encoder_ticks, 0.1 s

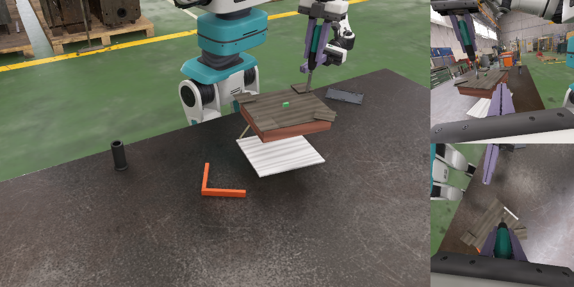R joints 114 21 -100 79 -71 96 -44, 507 -115 334, 0 -8 -100, 99 17 -1, 27. L joints 41 52 -65 104 -34 41 -94, 400 11 214, 0 -99 -14, -100 0 0, 2. Torso joints 391. Base. Camera 1111 -1067 802, -60 54 -59, 67 74 0
3339,2287,905,2942,1243,3144,1551,27,2509,2639,1306,3233,1660,2519,980,2,391,0,0,2048

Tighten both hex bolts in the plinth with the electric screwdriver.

3338,2257,897,2931,1244,3125,1566,0,2506,2637,1306,3230,1659,2520,976,0,393,0,0,2048
